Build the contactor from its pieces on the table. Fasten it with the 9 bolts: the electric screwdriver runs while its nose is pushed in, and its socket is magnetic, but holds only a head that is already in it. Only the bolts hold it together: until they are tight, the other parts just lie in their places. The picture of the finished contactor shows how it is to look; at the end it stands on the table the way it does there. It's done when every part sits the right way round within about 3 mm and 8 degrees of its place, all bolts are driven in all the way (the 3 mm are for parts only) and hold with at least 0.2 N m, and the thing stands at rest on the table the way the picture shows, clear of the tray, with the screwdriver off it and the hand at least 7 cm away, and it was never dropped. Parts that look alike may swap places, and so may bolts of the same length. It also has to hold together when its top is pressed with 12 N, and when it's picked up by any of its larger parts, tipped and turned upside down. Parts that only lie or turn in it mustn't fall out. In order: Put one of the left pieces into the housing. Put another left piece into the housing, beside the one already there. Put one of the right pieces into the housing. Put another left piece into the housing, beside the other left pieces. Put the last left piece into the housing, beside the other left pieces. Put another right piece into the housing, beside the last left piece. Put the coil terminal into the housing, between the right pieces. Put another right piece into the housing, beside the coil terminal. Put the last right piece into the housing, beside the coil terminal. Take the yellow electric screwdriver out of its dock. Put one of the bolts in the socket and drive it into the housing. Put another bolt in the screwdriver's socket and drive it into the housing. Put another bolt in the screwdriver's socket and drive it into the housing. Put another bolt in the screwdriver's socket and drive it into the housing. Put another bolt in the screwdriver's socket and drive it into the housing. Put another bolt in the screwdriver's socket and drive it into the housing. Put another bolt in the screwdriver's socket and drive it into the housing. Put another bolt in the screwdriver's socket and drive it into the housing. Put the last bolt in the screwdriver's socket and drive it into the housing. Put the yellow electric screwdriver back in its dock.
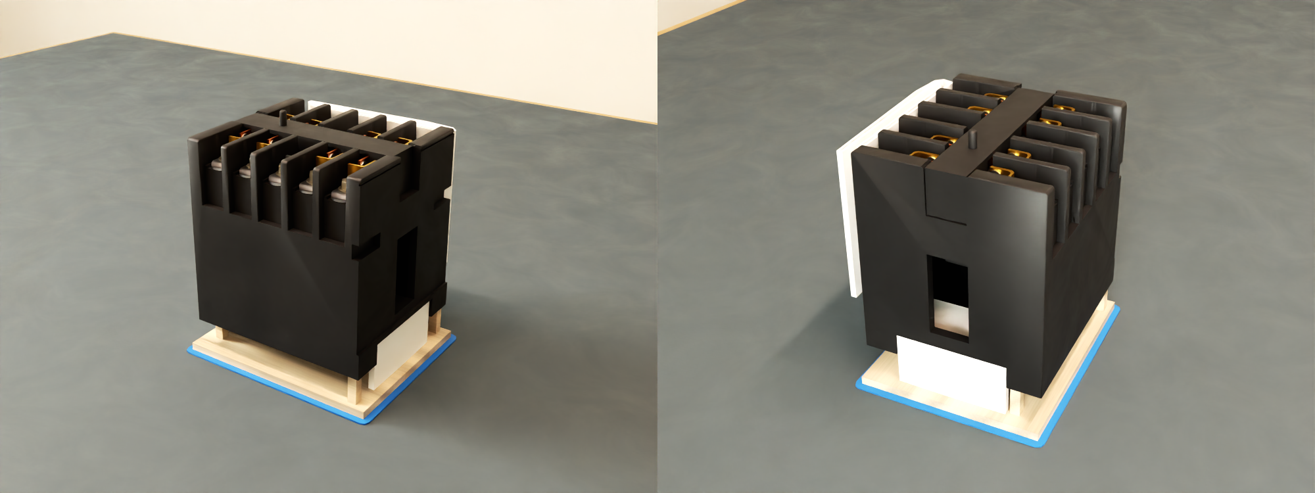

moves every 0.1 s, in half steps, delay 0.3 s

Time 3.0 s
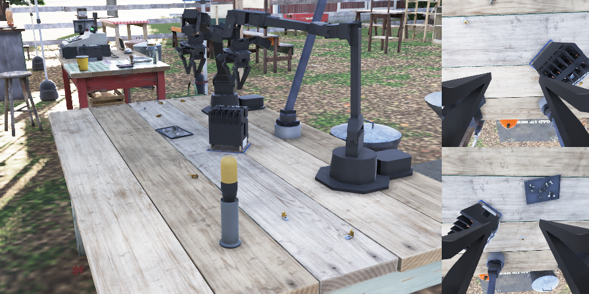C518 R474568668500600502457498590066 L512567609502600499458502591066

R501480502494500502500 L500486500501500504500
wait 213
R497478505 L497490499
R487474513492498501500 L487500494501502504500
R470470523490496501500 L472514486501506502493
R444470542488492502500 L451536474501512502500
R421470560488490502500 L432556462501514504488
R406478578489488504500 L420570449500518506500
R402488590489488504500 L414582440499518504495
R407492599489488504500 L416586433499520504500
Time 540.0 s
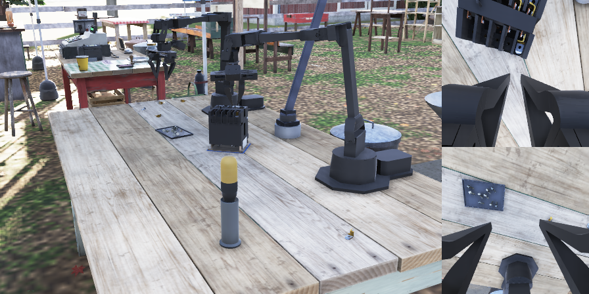C518 R436579720496600494433502574066 L509586619502600505599497515015

L505504359499436504500
L514508360499436504503
L522512360499434504500
L529514361499432504503
L536516363499430504500
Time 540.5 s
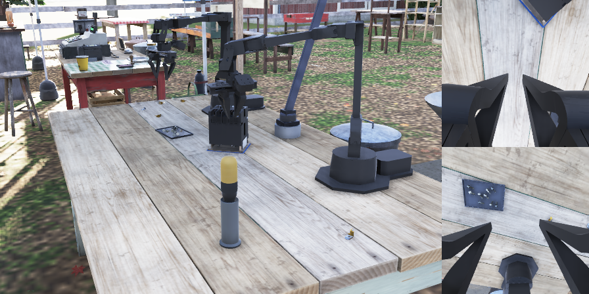C518 R436579720496600494433502574066 L509590591500600504584498554023

L543518363499428504504
L549520363497426505500
L555520363497424505503
L558520364497422505500
L560520366497422505504
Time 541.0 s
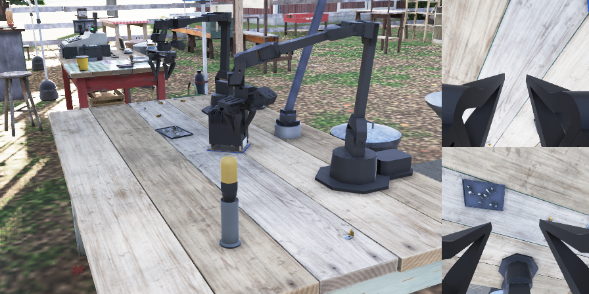C518 R436579720496600494433502574066 L516596564499600503549498587030

L562520370497420503500
L565522373497420503503
L568526376496418501500
L570526375496418501500
L570522375496418501500
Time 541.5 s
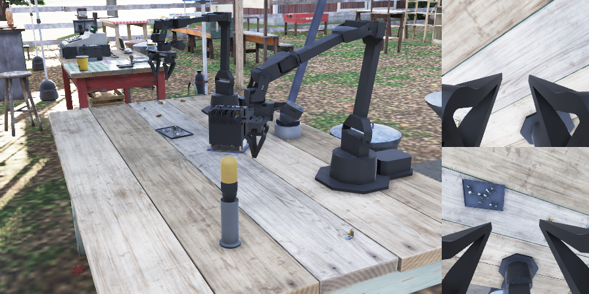C518 R436579720496600494433502574066 L528602539498600501498499600040

L572520375496420501500
L576518375496420501500
L581516378497422503505
L586512378497424503500
L589508381495426504500
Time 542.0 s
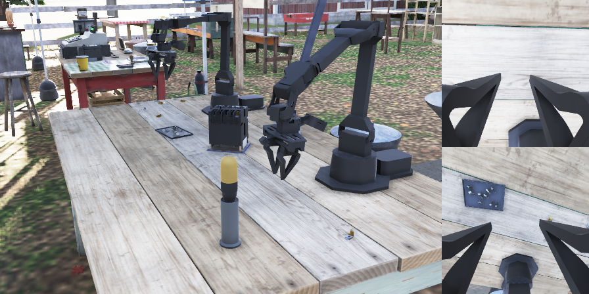C518 R436579720496600494433502574066 L543608516499600499445501584040

L592508385494426502497
L595510392494428502500
L597512400494432502500
L591510412494442502500
L575504428494454500500
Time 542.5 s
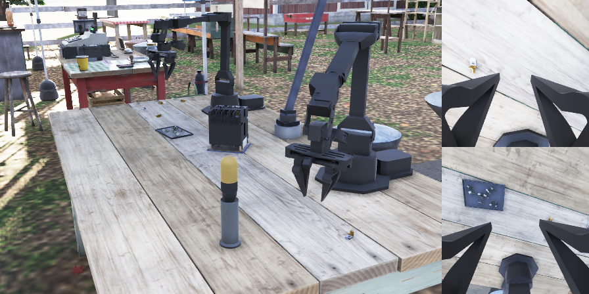C518 R436579720496600494433502574066 L561612495500600499411501546042

L552498449494468500500
L526492466
hold
hold
hold
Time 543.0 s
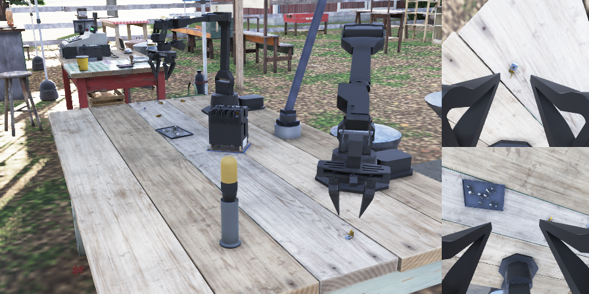C518 R436579720496600494433502574066 L575615484502600499402502518042

hold
L499488485
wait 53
L500488487494498502503
L499486492493488504500
L498484494491476505493
L499484498491452510500
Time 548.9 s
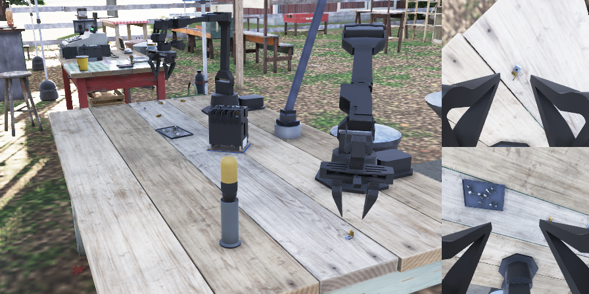C518 R436579720496600494433502574066 L576615484501600498401502517042

L499486503490428514487
L501488504491408516500
L503490503490396520495
L503490503492392520500
L503490503492388522495
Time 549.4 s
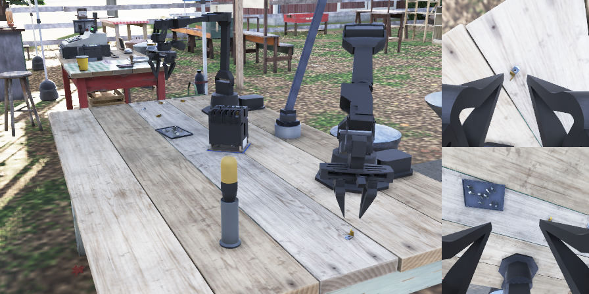C518 R436579720496600494433502574066 L575615484498600495401498489030

L501490504493388523500
L503492503494388525494
L503492503496388527500
L505490503496388527500
L505490503499388528500
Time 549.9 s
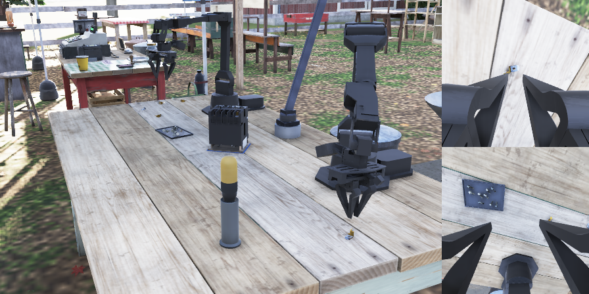C518 R436579720496600494433502574066 L575616486492599489437486424016

L507490502499390528497
L509492503501390529500
L509496503504390530500
L509506508508394529500
L510518509511400526500
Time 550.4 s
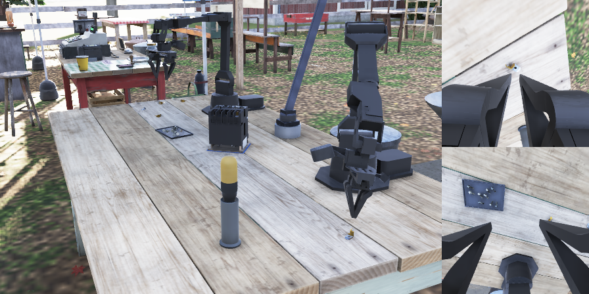C518 R436579720496600494433502574066 L576617487486597482512483402011

L510520509510418522500
L508518506508438516500
L506514504506460511500
hold
L502502499
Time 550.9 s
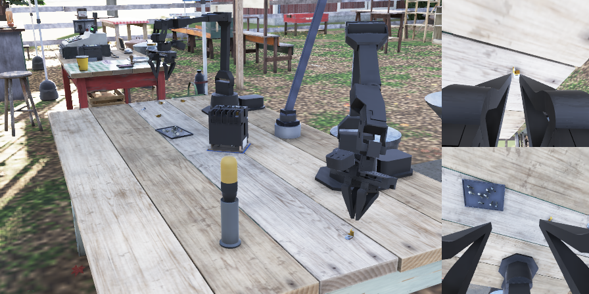C518 R436579720496600494433502574066 L578621489483596478573497432011

hold
hold
hold
hold
hold
hold
